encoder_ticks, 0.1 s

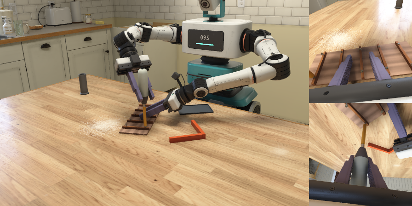R joints 100 1 -104 34 -42 55 135, 689 90 906, 27 66 -70, -93 38 0, 35. L joints 81 38 -98 91 -71 16 -29, 592 -12 784, 41 -78 -47, -89 -46 0, 48. Torso joints 199. Base. Camera 1455 799 1275, -71 -62 -35, -65 76 -3
3190,2055,865,2433,1568,2674,3584,35,2966,2479,930,3083,1239,2234,1713,48,199,0,0,2048

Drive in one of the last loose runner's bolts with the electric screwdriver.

3189,2056,864,2433,1568,2678,3584,0,2968,2472,916,3075,1232,2242,1719,48,198,0,0,2048
